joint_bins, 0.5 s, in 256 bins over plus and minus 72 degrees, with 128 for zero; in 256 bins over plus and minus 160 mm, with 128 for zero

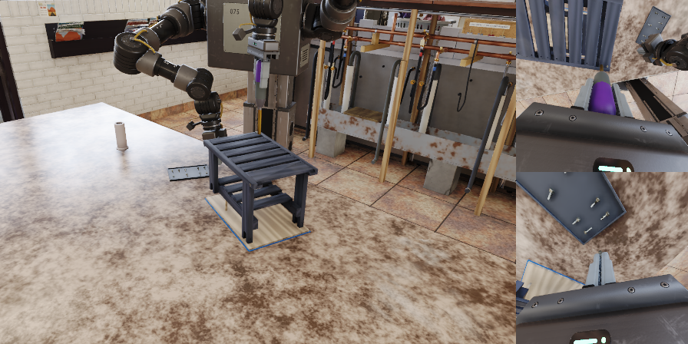R joints 77 8 -117 116 -57 -29 89, 345 -33 47, 4 20 -98, -98 -20 -8, 2. L joints 124 23 -105 127 -69 22 -31, 416 141 362, 3 -3 -100, -71 -70 0, 32. Torso joints 782. Base. Camera 1478 518 624, -85 -30 -44, -35 94 3

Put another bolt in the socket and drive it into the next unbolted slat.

124 152 130 141 162 120 33 0 128 128 128 128 128 128 128 0 128 128 128 128
